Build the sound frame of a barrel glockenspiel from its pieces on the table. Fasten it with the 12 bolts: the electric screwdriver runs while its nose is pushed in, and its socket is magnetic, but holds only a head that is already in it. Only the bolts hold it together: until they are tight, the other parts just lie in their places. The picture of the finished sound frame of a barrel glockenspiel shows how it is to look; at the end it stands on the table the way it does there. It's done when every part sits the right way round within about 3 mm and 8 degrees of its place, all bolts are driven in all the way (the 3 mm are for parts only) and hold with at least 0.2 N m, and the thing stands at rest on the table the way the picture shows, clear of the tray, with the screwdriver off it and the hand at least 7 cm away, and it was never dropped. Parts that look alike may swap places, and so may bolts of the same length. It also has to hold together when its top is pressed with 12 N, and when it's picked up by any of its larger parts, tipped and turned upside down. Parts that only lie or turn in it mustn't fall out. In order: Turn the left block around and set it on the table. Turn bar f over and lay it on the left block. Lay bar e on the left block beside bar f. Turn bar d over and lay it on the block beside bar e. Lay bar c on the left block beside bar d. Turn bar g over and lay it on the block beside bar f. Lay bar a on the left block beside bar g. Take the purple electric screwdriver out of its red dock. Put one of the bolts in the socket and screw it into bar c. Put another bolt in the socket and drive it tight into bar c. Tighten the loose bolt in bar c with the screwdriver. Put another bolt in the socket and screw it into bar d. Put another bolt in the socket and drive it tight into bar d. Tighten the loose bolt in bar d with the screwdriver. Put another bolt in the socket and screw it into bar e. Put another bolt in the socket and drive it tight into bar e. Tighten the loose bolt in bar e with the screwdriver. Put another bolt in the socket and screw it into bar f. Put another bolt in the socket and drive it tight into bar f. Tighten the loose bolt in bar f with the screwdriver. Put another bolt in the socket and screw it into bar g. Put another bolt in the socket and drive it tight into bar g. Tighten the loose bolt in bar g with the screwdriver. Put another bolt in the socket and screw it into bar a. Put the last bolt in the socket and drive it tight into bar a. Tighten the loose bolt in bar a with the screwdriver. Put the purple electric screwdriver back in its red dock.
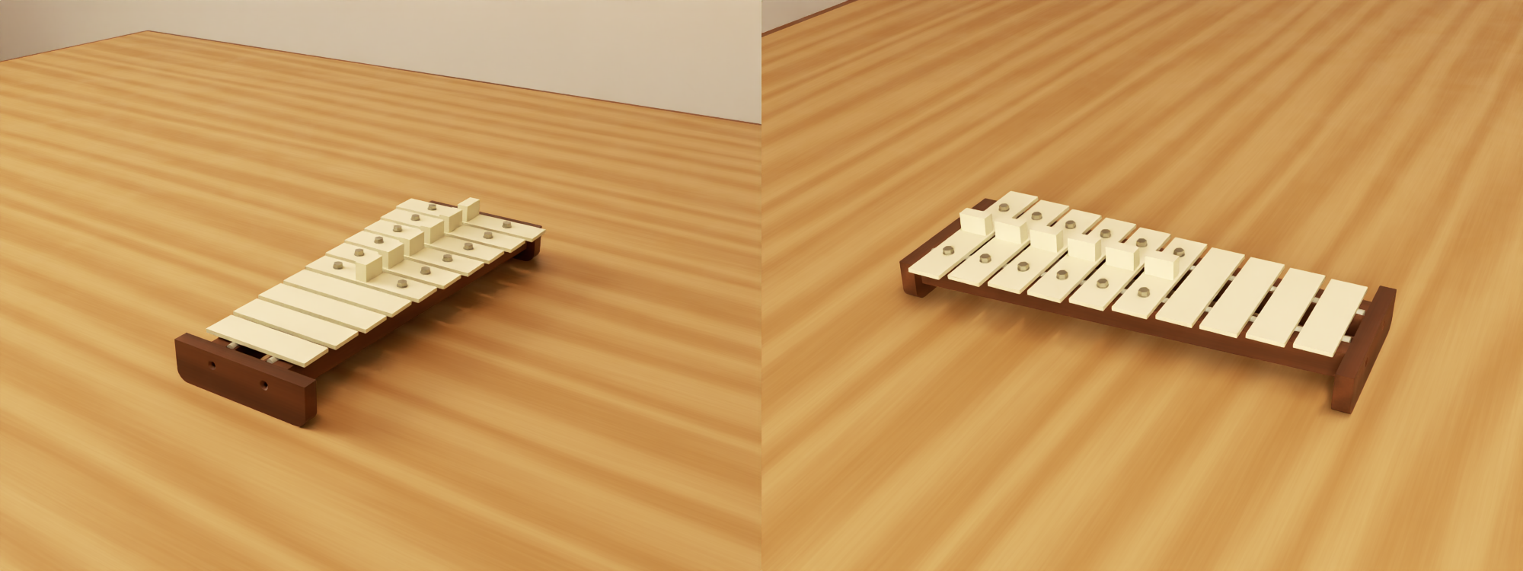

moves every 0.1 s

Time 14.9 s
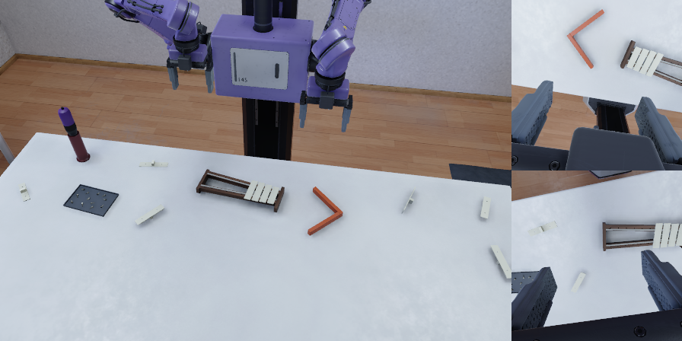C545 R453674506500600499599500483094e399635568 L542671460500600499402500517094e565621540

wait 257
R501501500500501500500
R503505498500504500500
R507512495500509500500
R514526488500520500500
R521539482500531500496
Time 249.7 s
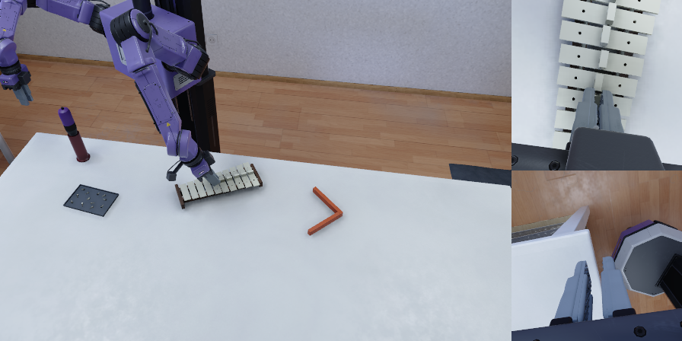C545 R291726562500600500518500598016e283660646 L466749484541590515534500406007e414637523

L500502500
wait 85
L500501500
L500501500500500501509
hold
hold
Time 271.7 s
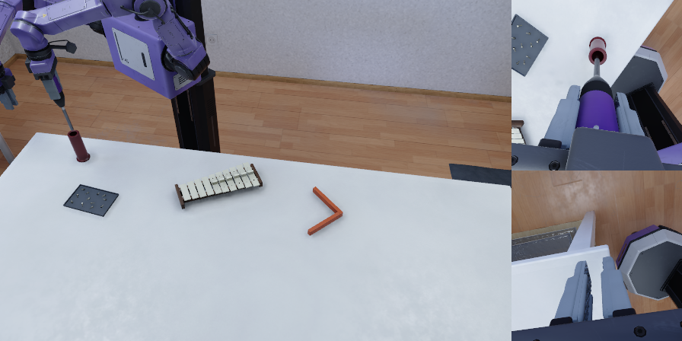C545 R279726556500600500518500598016e283660640 L345688522499600500483500598037e425622540

L526487478e524498490
L538499467
L546506460
L545507461
L536505471
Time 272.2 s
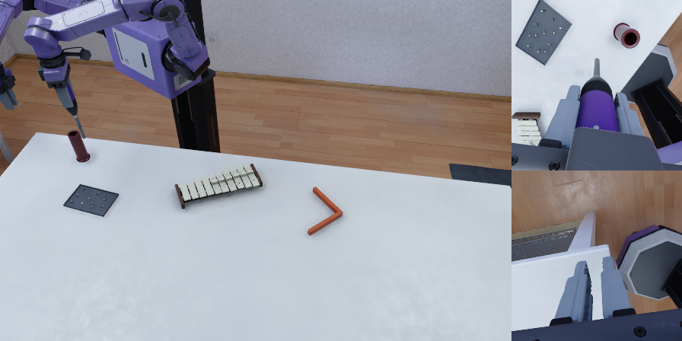C545 R280726556500600500518500598016e283660640 L360688508498600500482500598037e438621535

L523503483
L511501492
hold
hold
hold
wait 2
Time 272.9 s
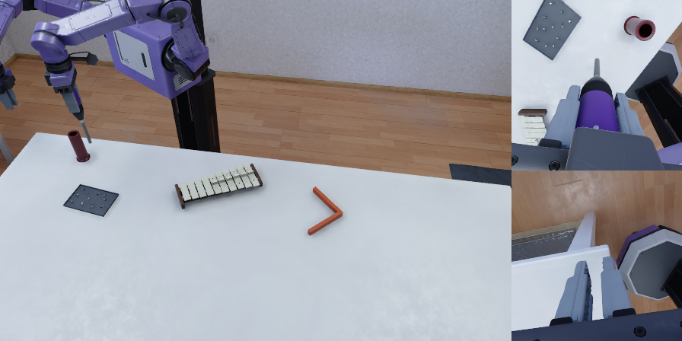C545 R280726556500600500518500598016e283660640 L364689505499600500483500598037e443622533

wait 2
B500500501
R501500498 L502499500 B500500507
R504500493500498500500 L507499498500498500500 B500500518
R509500484500496500500 L515499494500496500500 B500500532
R514499475500494500500 L523499491500494500500 B500500544
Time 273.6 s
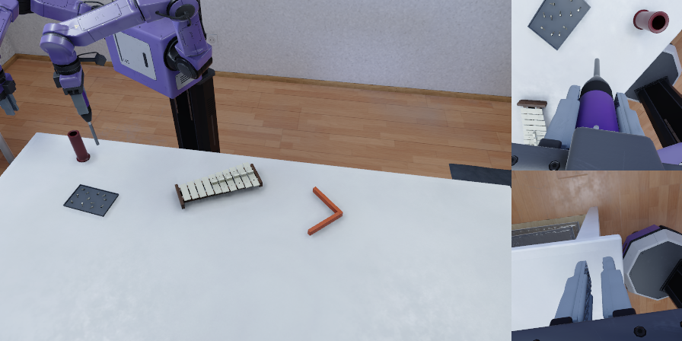C545 R285726545501600500509500600016e282660632 L374688502499600500474500597037e448622535

R518499471500494500500 L528499491500494500500 B500500555
R519499472500493500500 L529498493500494500500 B500500563
R519500476500494500500 L526499497500494500500e522502502 B500500570
R517499481499495500500 L522498499500494500500e524506497 B500500575
R516500485499496500500 L518499500500495500500e523509493 B500500579
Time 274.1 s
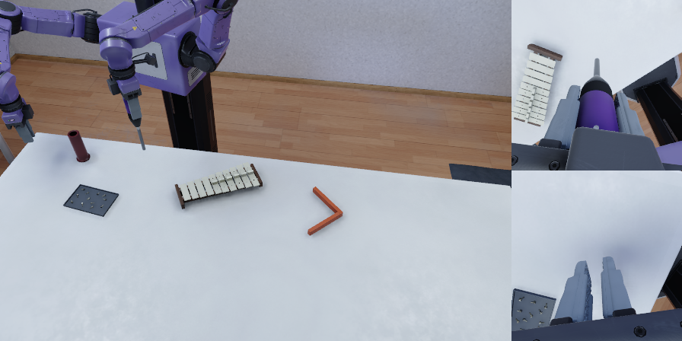C545 R316726509501600500476500597016e288659592 L414689497499600499444500583037e475622549

R513499489499497501500 L515499500 B500500580
R509499494 L510499501e514507496 B500500579
R503499498500499500500 L504498502 B500500576
R498500502 L498498501 B500500571
R492500505500501500500 L492498500500501500500e490495500 B500500564
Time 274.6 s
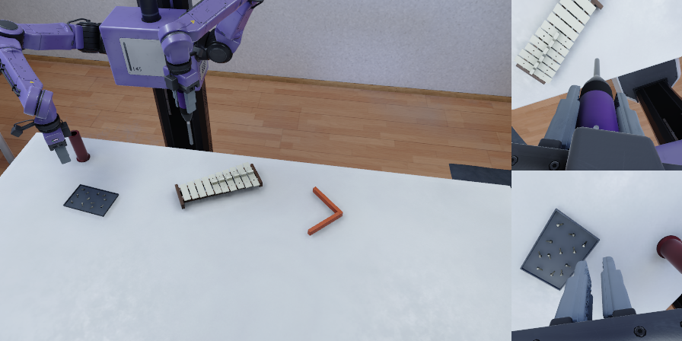C545 R352726486500600501449500586016e303659557 L450689504499600499422500563037e497625570

R486500507500503500500 L487499497500502500500 B500500554
R480500508499504500500 L483498495500504500500e480493496 B500500544
R475500510500505500500 L479498493500505499500 B500500533
R472500511500506500500 L476498491500506499500 B500500520
R469500512500507500500 L473499490499507500500 B500500508
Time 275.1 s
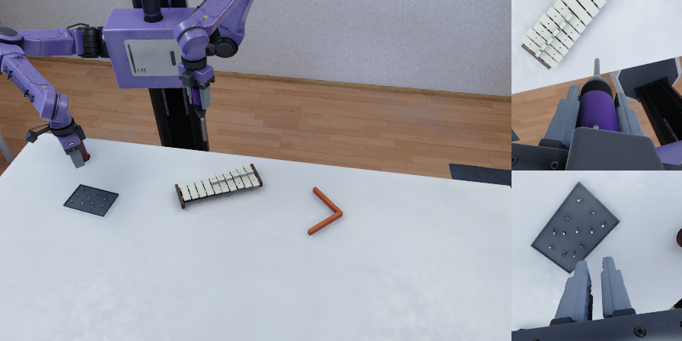C545 R361726483500600500444500583016e307659546 L457688507500600499418500557037e496623580

R468500512500507499500 L472499490499507500500
R473500511500505500500 L476499492499506500500
R481500509500504500500 L484498495500504500500
R490499506 L491499497e492499496
L497499499
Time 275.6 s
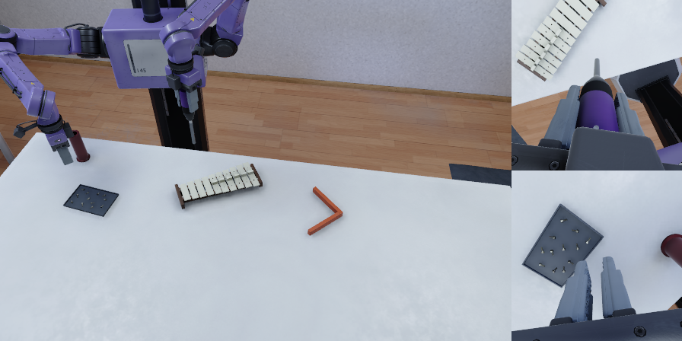C545 R352726487500600500449501586016e299660552 L449689504500600499422500563037e491622576

R499499501
hold
hold
R500500500
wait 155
R502503498
R505507495500501500493
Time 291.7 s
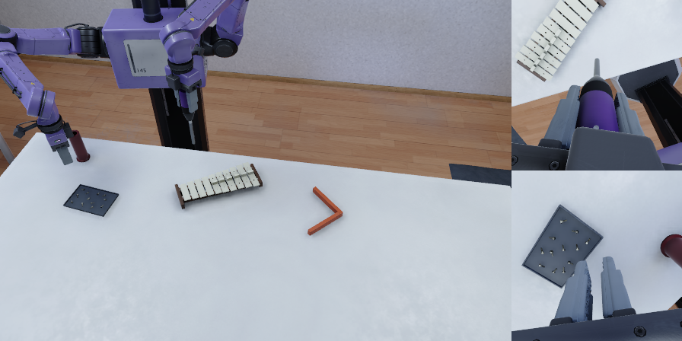C545 R352727486500600500449500586013e299660552 L449689504499600499422500563037e490622576

R514518488500502500500
R524529480500503500500
R533540472500505500500
R538546468500505500500
R537547469499505500500
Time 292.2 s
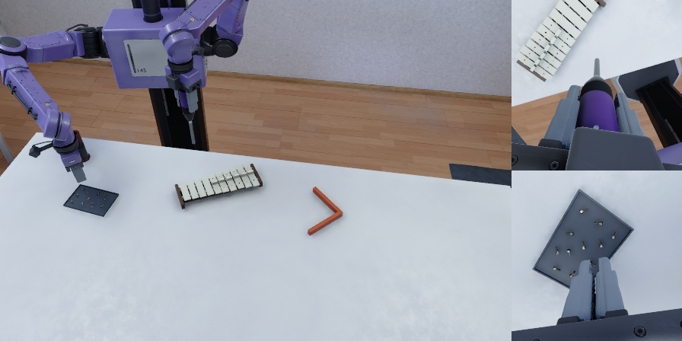C545 R363740476500600501454499589007e309665542 L449689504499600499422500563037e490622576

R533544474499504499500
R523538482499504499500
R512531489
R504521495
R500512498499500500500
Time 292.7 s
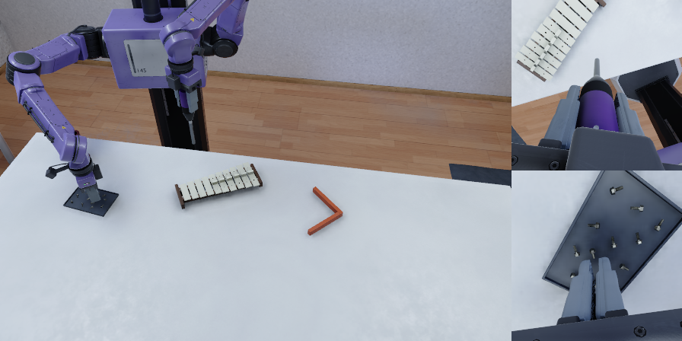C545 R370754470501600500458500591007e320674533 L449689504499600499422500563037e490622576

R500505500
R500502500
hold
hold
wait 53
R500501500500502500500
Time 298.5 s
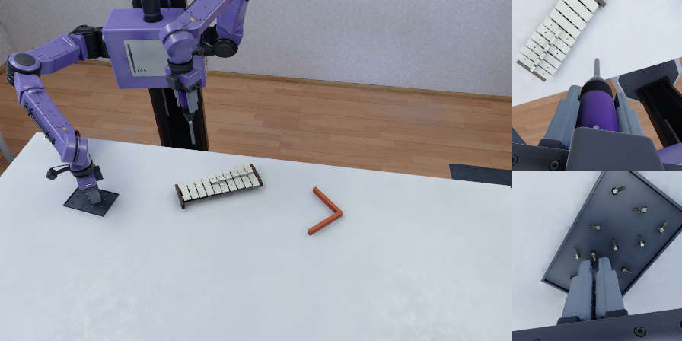C545 R370755470500600500458500591007e320674533 L449689504499600499422500563037e490622576

R500503500
R500504500500503500500
R500505500
R500505500
R500505501
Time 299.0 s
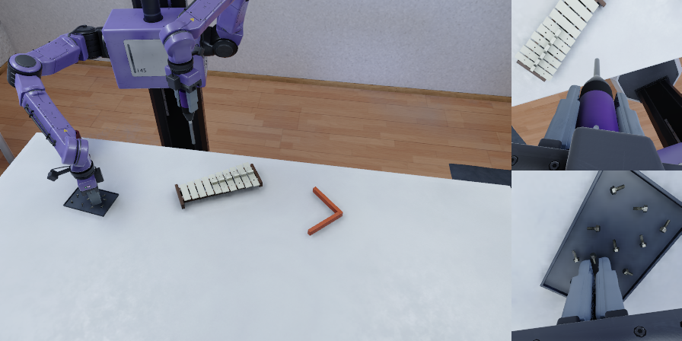C545 R370757470500600500460500592007e320675533 L449689504499600499422500563037e490622576

R500504501
R500504501
hold
hold
hold
R499502500500500500503
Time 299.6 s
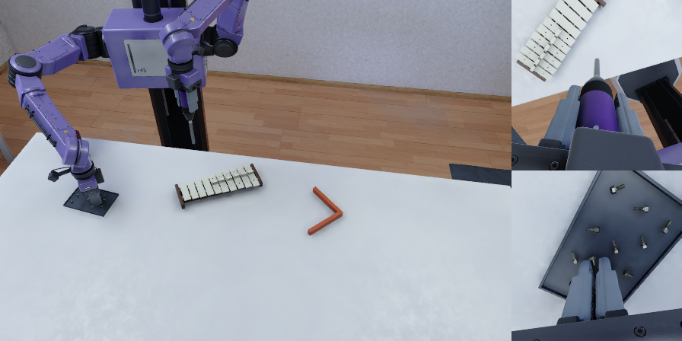C545 R370758470500600500460500592007e320676533 L449689504499600499422500563037e490622576

R499502500500500500503
R499502500500500500497
hold
hold
hold
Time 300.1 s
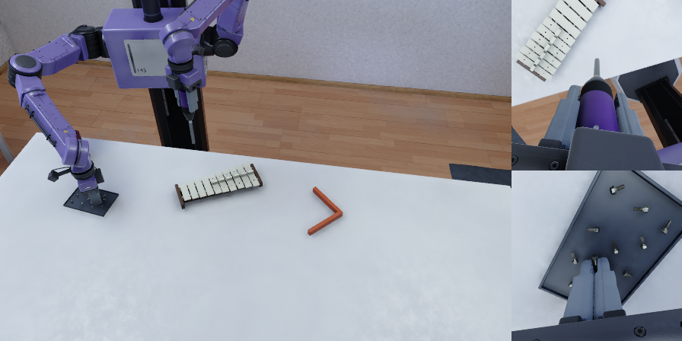C545 R370758470500600500460500592005e320676533 L449688504499600499422500563037e490622576

R500502500500500500497
hold
hold
hold
hold
R500502500500500500506
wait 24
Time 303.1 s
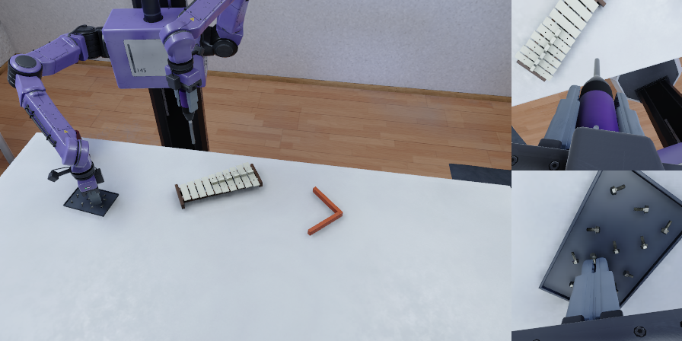C545 R370758470500600500460500592002e320676533 L449688504499600499422500563037e490622576

hold
hold
hold
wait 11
R500500500500500500492 L501500499
R500497501 L503501496500500502500
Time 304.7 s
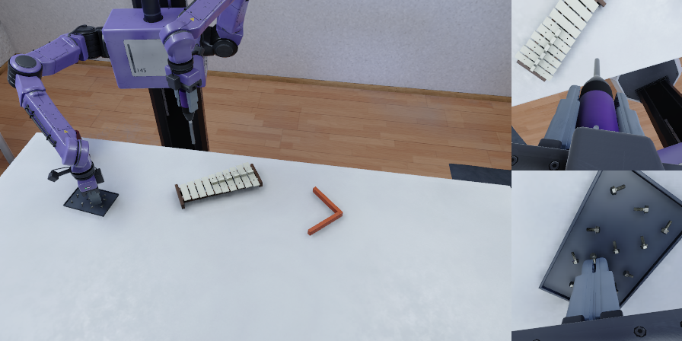C545 R370758470500600500460500592002e320676533 L449689504499600499422500563037e490622576

R502491501500499499500 L508505489500501506500
R506485501500494498500 L517509476500502513500
R514481501500486496500 L526515464499503519500
R526485502499474493500 L532519454499503524500
R536491503498464489500 L535522449498503526500
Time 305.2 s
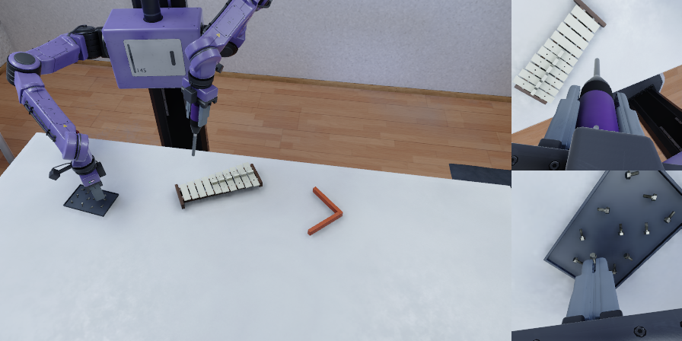C545 R375752471506600500444503583002e320674533 L457694491477597499426483566037e501629569

R542495504496456487500 L534523449498503525500
R545495504494453485500 L530523454498502523500
R545494505491452485500 L520521466498502517500
R545495505489453484500 L510518479498501511500
R545495505487453484500 L502512490
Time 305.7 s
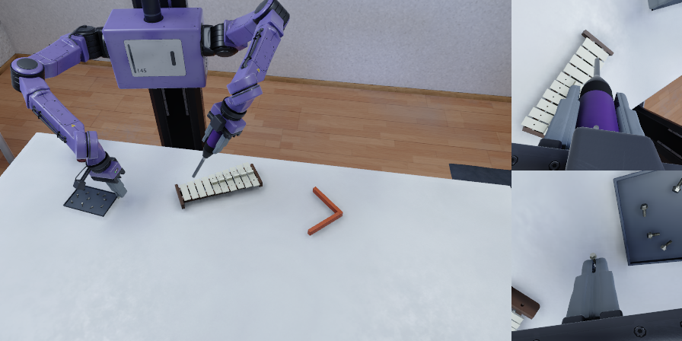C545 R394750473526597500408525529002e322678532 L467704476452588498435466568037e511645558

R545495504485453485500 L498506498
R545495504483454485500 L498502500
R546495504481455485500 L499501501
R546495505480456484500
R546494505478457484500
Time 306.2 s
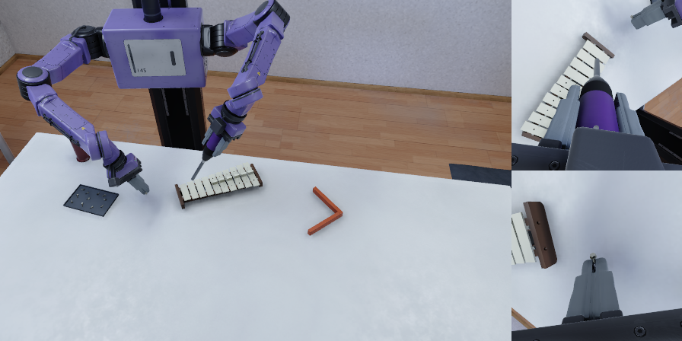C545 R413748475546589501419542460002e326684530 L467705475452587498435466568037e511646557

R545494504476458484500 L499499501
R545494504473459485500
R546494504472460485500 L500499501
R545494503470461485500
R545494503469463484500
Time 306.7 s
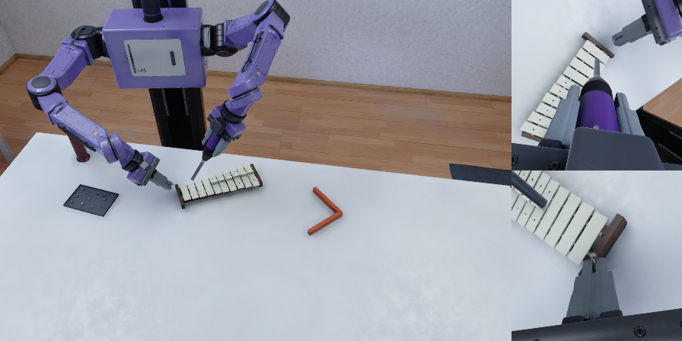C545 R432746476563577501467528410002e332692528 L466705476452587498435466568037e511646557

R543494504469466485500
R537493503473473487500
R528492503480480491500
R517493502488489494500
hold
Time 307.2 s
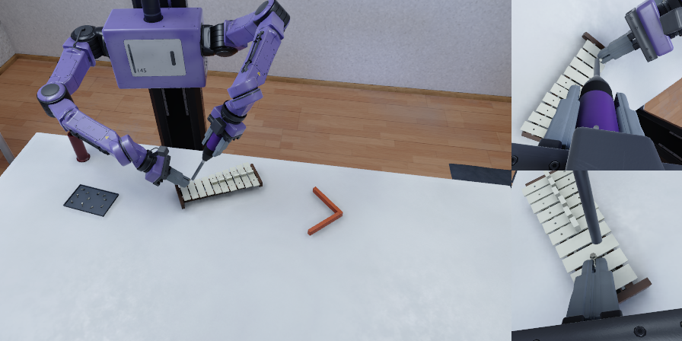C545 R444744477574567501501501400002e338698528 L467705476452587498435466568037e511646557

R503497501
hold
hold
hold
R500499501
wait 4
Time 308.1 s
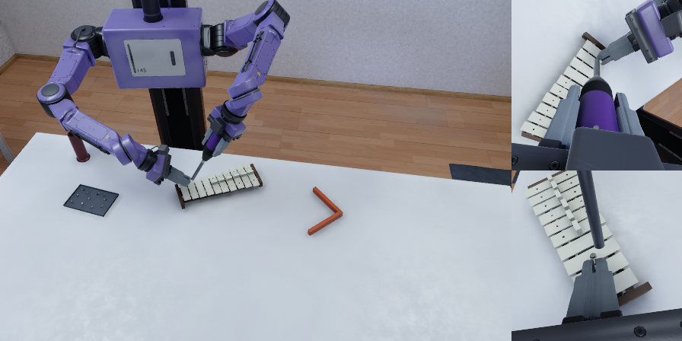C545 R445743477574567501501500400002e338699528 L467705476452587498435466568037e511646557

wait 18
L499498501
L497498502500500498500
L494497503500500496500
L489496504500500492500
L485495504500500490500
L485495504500500490500
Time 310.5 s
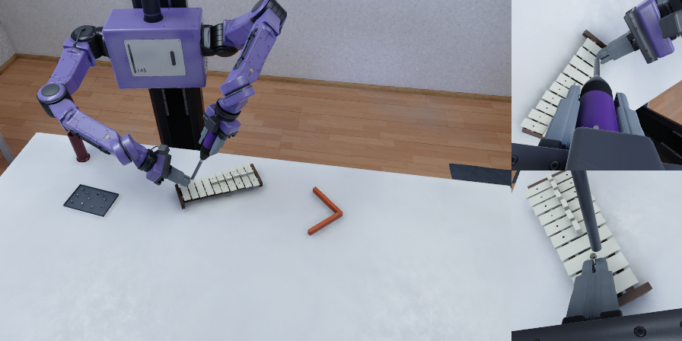C545 R445743477574567501501500400002e338699528 L464704476458591498433471568037e508643557

L488496504500500493500
R500499500 L493498503500500496500
R500499500 L497499502
L500500501
L501501501
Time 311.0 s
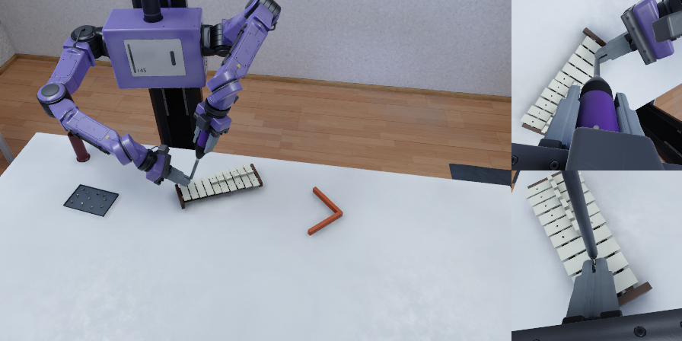C545 R445743477574567501501500400002e338699528 L460704477464593498431475568037e504640557

L500501503
L499500504
L496498503
L495498500
L496499497
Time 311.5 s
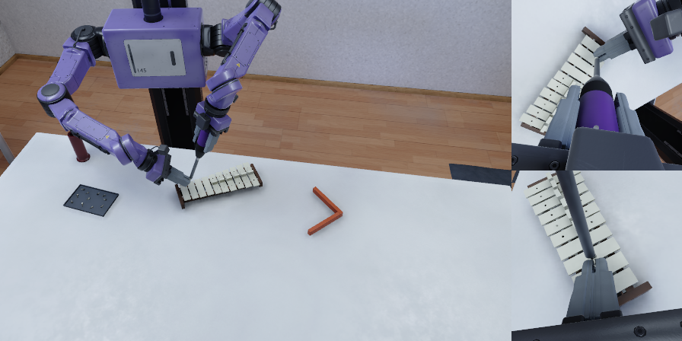C545 R444743477574567501501500400002e338698528 L460704478465593498431475568037e504640558

L500500496
L503501498
L504501501
L502501504
L500500504
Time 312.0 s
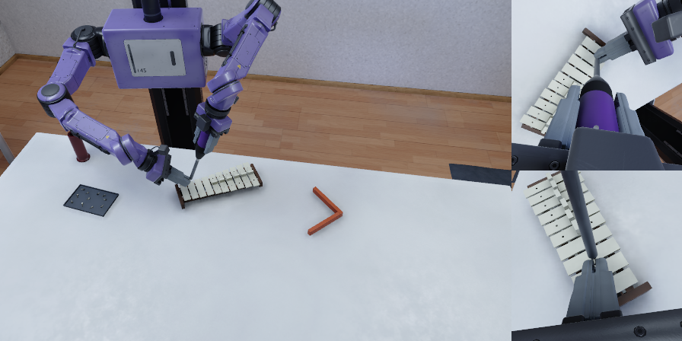C545 R445743477574567501502500400002e338698528 L461704477464593498432475568037e505641557

L497499503e502501500
L497499500
hold
L499500498
L500500500
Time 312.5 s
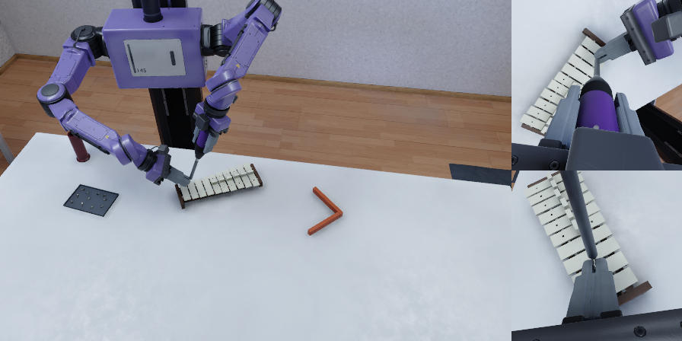C545 R444743477574567501501500400002e338698528 L460704477465593498431476568037e505641557

L500500501499502501500
L499500502496510500500
L498500501493519500500
L498500501489530500500
L499500500487537500500
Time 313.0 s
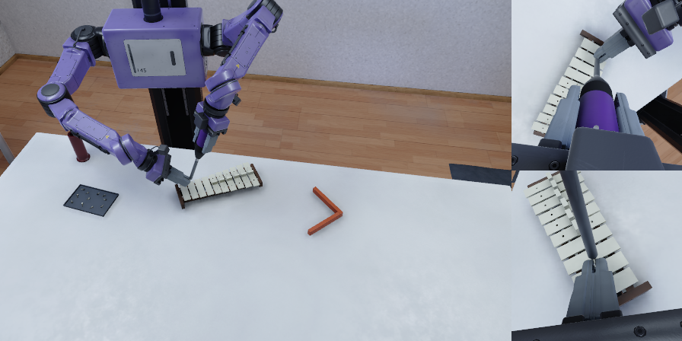C545 R445743477574567501501500400002e338698528 L460704477465594498445481581037e506642557

L499499500485541501500
L500499500485542501500
L500499501485543501500
L499499501485542501500
L499499501485542501500
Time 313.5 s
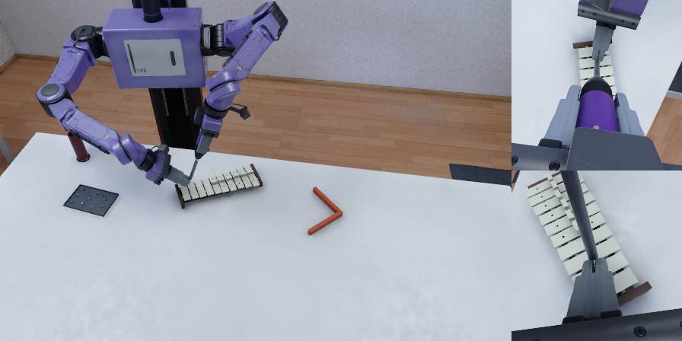C545 R445743477574567501501500400001e338698528 L460704477464593499501501600037e510647555

L499499500486539501500
L500499501490529501500
L500499501494518501500
hold
hold
